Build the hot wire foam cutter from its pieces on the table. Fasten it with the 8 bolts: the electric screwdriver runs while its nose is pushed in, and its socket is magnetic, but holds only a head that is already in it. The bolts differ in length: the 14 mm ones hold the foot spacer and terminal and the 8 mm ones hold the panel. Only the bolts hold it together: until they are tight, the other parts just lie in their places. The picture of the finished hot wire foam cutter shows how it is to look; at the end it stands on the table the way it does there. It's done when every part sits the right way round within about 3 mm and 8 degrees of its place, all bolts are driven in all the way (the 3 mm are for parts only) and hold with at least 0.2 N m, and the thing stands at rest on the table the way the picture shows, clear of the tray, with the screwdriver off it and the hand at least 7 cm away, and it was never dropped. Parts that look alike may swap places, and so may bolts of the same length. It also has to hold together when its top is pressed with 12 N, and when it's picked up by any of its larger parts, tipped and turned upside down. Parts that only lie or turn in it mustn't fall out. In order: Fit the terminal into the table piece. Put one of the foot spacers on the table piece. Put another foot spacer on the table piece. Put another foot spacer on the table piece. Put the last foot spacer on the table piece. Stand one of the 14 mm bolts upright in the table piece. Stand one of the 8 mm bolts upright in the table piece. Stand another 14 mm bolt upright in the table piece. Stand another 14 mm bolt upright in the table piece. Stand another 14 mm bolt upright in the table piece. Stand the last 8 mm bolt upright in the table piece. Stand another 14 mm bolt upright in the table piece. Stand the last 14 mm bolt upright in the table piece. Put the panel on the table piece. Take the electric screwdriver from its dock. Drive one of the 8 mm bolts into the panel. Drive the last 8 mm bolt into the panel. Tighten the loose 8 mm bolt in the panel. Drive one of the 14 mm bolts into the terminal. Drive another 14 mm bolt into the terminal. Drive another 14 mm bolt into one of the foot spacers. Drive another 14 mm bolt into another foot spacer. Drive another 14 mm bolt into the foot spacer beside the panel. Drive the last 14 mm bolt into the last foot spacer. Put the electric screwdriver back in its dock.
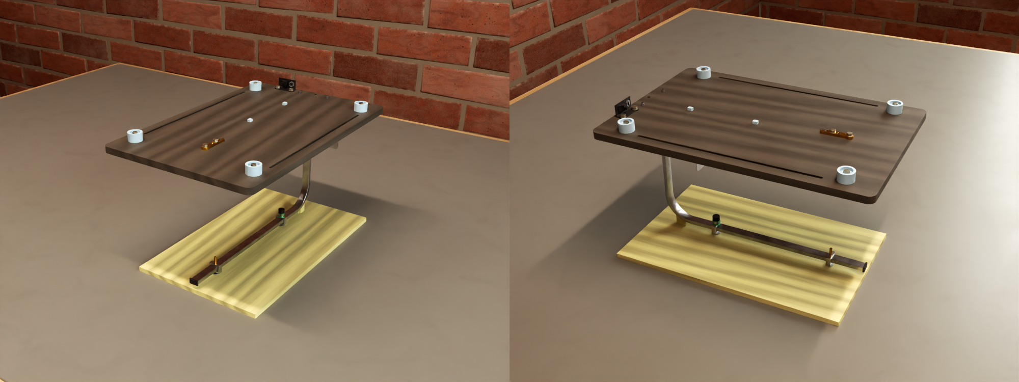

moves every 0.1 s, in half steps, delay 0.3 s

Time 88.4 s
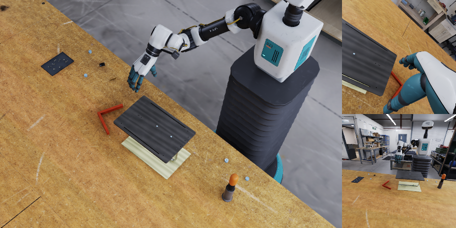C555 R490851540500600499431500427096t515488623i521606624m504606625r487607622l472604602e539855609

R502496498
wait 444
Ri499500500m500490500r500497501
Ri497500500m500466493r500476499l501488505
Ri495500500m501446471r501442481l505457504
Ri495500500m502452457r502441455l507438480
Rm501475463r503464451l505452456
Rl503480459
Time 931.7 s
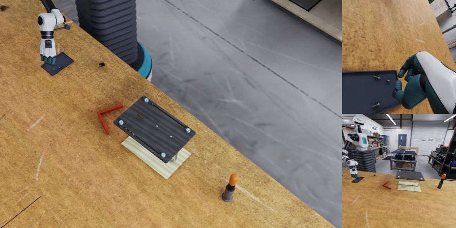C555 R366916621488599495521497402000t518536607i518558608m507544574r491540566l479539560e340852722

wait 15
R504498498
R505504493500498500500
R509508491
R509510491
R509510491
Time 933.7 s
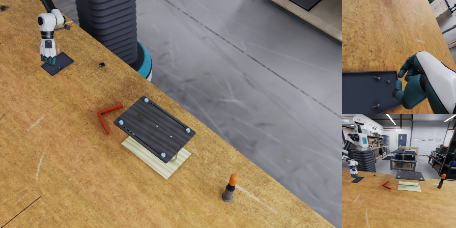C555 R366916621488599495521497402000t518536607i518558608m507544574r491540566l479539560e341852722

R506510495
R504508498498498500500
hold
hold
hold
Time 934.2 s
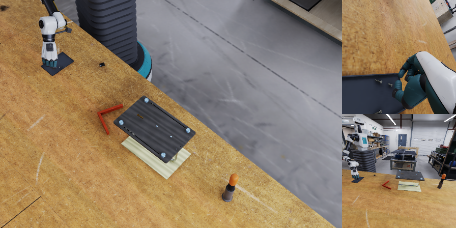C555 R367919619488599495522497403000t518536607i518558608m507544574r491540566l479539560e345855720

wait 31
R502498502
R500506502
R498514504
R496520504502498502500
R499522506
R500520504
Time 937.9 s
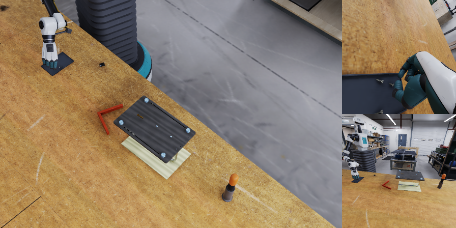C555 R367921619488599494523497403000t518536607i518558608m507544574r491540566l479539560e345855720

R504516502
R502510500
R502504500
R500500502
hold
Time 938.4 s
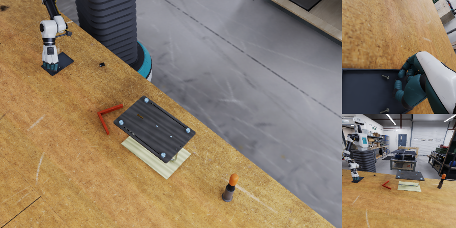C555 R367926620487599495524498403000t518536607i518558608m507544574r491540566l479539560e348857720

hold
R502498500
hold
hold
hold
hold
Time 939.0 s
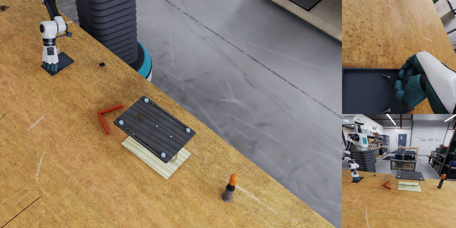C555 R367927620487599495524498403000t518536607i518558608m507544574r491540566l479539560e349857720

R502498502
hold
R502500502
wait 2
R502500500
hold
R502498500
R500496502
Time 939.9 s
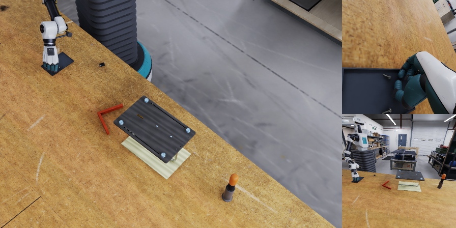C555 R367928620487599495524498403000t518536607i518558608m507544574r491540566l479539560e349857720

hold
hold
R502498500
hold
Rt500502500i500499500
Rt500505500i501495500
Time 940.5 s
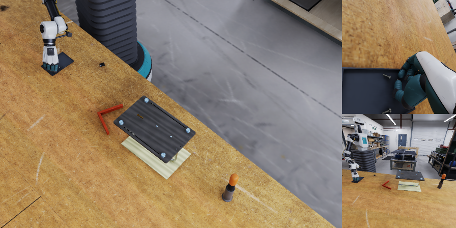C555 R367928619487599495524498403000t518536607i518558608m507544574r491540566l479539560e349857720

hold
Rt500504500i501495500
Rt500504500i500497500
Rt500501498i500498498m500500499r499500499l500500499
Ri500498498m500500497r500500497l500500497
Rt501502498i501496498r500500497
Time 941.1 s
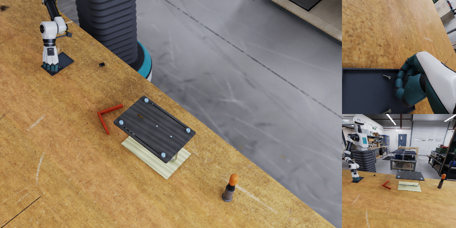C555 R367928619487599494524498403000t518540607i519553608m507544574r491540566l479539560e349857720

Rt500503499m500500497r500500497l500500497
Ri500497499m500500497r500501498l500501498
Ri500498499r500501498
hold
hold
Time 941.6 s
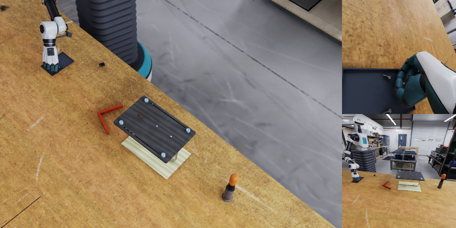C555 R367928619487599495524498403000t518541606i519552608m507544571r490540562l478539556e349857720

Rm500500499
hold
hold
hold
hold
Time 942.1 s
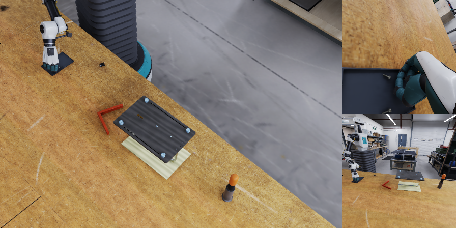C555 R367928619487599495524498403000t517541606i519551607m507544568r490541561l478540555e349857720

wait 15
R506484501500502500500
R518460500500508502500
R536436500502514504500m500500501
R554422498504522504500t500501499
R566416497504528504500i500499500
R570414497503532506500r500500501
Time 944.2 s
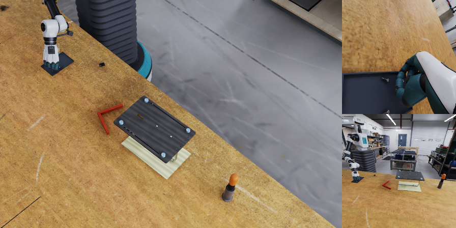C555 R369923619486599495520498402000t517541606i519551607m507544568r490541561l478540555e349857721

R570416499501534506500l501499501
R570416499500536504500
R566418499500538502500m499500501
R562422499498538502500
R560424500498538502500
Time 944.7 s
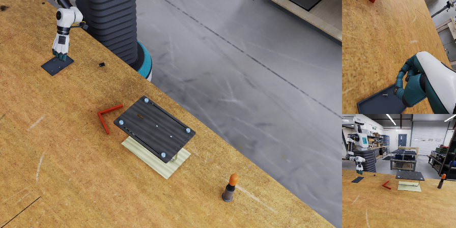C555 R385903619483599501495500400000t517541606i519551607m507544569r490541562l479540556e362862718

R561424502498538500500
R559426502498538498500
R559430502496538498500
R553436502496536498500
R544446501496530498500
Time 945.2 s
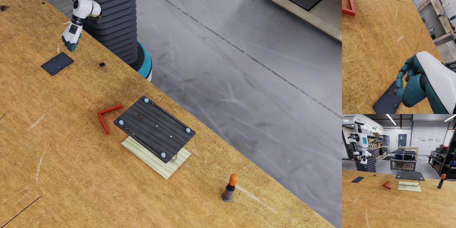C555 R400884619484599505462499407000t517541606i519551607m506544570r490541562l479539556e387863711

R532458503498522498500
R524466501498516498500
R516474502500512498500
R510486503500506500500
hold
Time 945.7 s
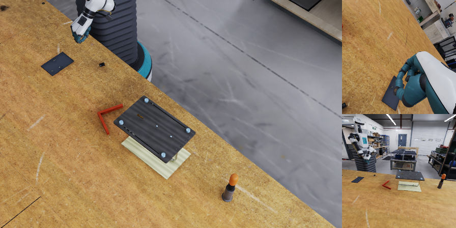C555 R411871619487599506440497420000t517541606i519551607m506544570r490541562l479539556e405858704

hold
hold
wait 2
R500496502 B502501500
B507502500
B512503500
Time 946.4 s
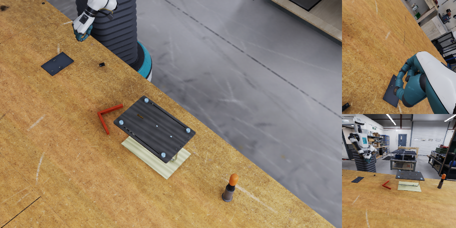C555 R413869619488599506437497423000t517541606i519551607m506544570r490541562l479539556e408856702

B516504500
B520505500
B525506500
B529507500
B533508500
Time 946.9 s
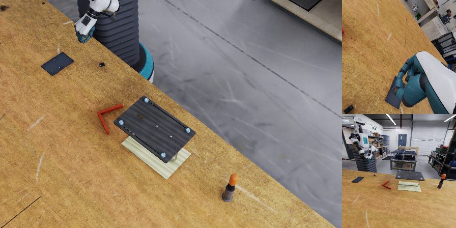C555 R416869615488599506437497423000t517541606i519551607m506544570r490541562l479539556e412856699

B536510500
B539510500
B543511500
B545511500
B547512500
